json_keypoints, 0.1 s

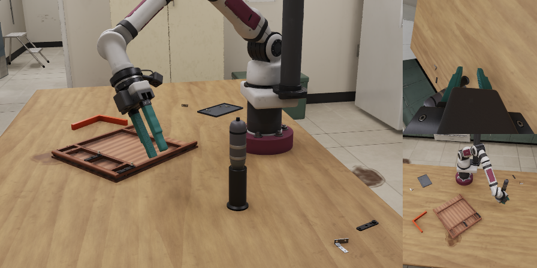R 328 358 906, -32 46 -83, 51 -65 -56, 32. Camera 360 1285 1254, -13 -94 -33, -99 14 -2
{"arm": {"points": [367.0, 302.7, 1005.3, 315.1, 374.6, 920.4, 341.8, 340.6, 891.3]}}

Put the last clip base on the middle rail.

{"arm": {"points": [336.9, 346.0, 1003.0, 275.2, 413.4, 921.0, 298.2, 377.7, 890.9]}}
